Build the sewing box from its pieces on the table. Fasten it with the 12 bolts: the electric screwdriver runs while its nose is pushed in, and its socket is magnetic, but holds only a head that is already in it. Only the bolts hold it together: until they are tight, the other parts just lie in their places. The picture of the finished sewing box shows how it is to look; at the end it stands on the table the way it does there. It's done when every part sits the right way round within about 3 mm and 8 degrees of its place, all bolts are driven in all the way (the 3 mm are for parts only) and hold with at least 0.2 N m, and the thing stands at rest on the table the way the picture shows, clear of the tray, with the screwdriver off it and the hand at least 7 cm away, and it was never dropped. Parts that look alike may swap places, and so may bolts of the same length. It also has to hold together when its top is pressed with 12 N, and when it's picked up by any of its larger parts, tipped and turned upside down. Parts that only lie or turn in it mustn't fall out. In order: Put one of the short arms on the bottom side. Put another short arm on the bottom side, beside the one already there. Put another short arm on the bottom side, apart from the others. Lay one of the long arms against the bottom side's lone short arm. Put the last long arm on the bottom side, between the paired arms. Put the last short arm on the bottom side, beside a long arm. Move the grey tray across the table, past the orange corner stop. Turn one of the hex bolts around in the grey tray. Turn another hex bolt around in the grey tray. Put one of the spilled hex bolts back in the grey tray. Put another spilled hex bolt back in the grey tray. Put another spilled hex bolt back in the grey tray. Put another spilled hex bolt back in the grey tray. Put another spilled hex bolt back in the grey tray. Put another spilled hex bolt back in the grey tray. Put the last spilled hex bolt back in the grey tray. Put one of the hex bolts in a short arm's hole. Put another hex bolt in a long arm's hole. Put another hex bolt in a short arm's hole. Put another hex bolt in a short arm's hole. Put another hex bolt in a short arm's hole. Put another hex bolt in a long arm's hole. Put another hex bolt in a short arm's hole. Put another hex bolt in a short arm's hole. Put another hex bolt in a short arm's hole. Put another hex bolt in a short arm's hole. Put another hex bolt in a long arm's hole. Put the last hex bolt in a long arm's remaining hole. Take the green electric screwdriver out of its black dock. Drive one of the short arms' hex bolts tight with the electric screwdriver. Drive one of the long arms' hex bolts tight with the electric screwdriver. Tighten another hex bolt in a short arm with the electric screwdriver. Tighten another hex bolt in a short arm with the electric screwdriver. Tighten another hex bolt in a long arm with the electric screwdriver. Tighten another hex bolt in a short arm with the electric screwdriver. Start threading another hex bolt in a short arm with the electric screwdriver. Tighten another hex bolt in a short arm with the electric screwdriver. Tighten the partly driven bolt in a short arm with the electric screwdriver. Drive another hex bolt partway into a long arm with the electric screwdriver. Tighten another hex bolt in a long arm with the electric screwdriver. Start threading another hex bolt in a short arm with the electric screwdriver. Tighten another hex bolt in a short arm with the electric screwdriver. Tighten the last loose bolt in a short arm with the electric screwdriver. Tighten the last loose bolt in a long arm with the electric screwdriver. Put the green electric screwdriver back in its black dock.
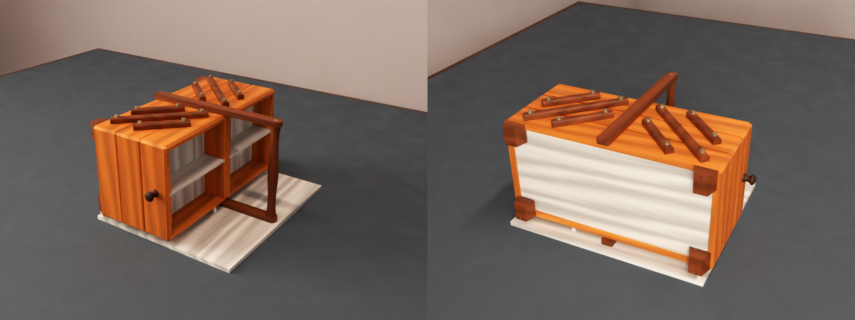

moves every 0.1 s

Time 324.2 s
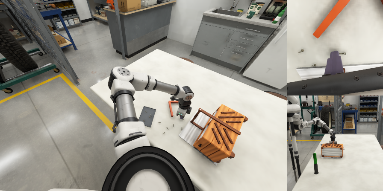C549 R568669347514599491555500584000e478574338 E505549

hold
hold
hold
hold
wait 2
